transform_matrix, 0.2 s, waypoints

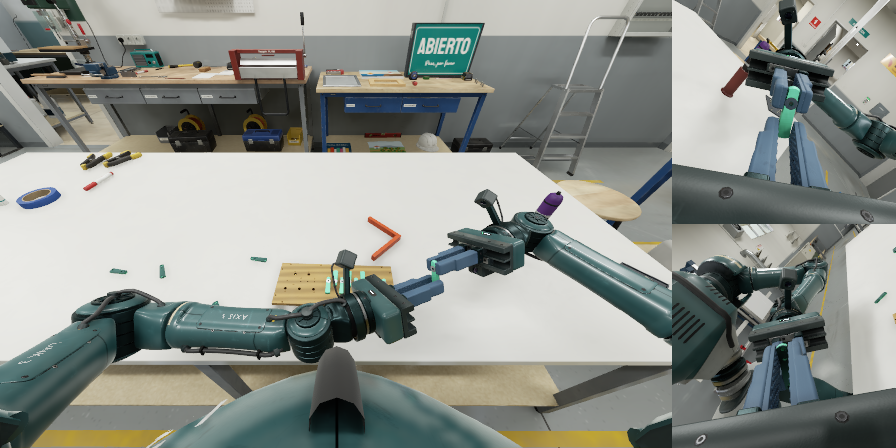R 353 -169 234, -38 93 -1, 80 33 -50, 10. L 332 -157 208, 37 -93 0, -81 -32 49, 12. Base. Head 0 42. Camera 113 0 542, 74 0 -67, 0 -100 0
right matrix: 0.460 0.803 -0.380 0.353 0.194 0.327 0.925 -0.169 0.866 -0.499 -0.005 0.234; gripper: 0.010
left matrix: 0.461 -0.806 0.371 0.332 0.181 -0.324 -0.929 -0.157 0.869 0.495 -0.004 0.208; gripper: 0.012
base: 0.000 0.000 0.000
head: 0.003 0.733

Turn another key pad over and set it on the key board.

right gripper: 0.024
left gripper: 0.000
